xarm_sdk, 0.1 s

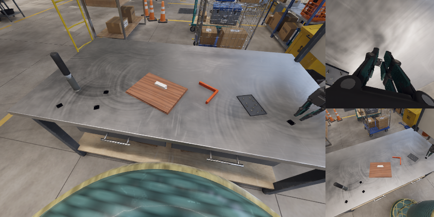R 636 -583 53, 0 1 -100, -85 -53 0, 16. Camera 126 14 564, 63 12 -77, 19 -98 0
arm.set_servo_cartesian([635.9, -583.1, 52.6, -180.0, 0.4, -58.3])
arm.set_gripper_position(125)

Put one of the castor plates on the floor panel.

arm.set_servo_cartesian([632.9, -578.8, 49.4, -180.0, 0.4, -58.3])
